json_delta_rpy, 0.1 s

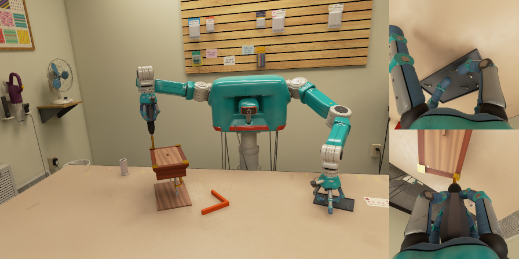R 421 -467 354, 0 0 -100, -18 -98 0, 25, tips 0 -19 122, 19 0 122, 0 19 123, -18 0 122. L 565 314 14, -1 0 -100, -17 -98 0, 21, tips 0 17 111, 96 0 109, 0 -17 111, -93 0 112. Base. Camera 1654 -11 643, -95 -19 -27, -17 98 -7

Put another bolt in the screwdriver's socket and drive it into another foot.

{"right": {"grip": 0.08}, "left": {"position": {"x": 0.3, "y": 0.1, "z": -2.3}}}
